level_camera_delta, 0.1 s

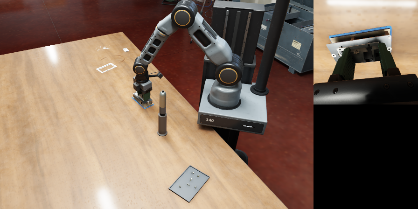R -71 885 1226, 4 100 8, 59 4 -81, 46. Base. Camera 934, 0 61 79, 100 0 0

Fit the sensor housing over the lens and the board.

R500501501494500503497 B500500500
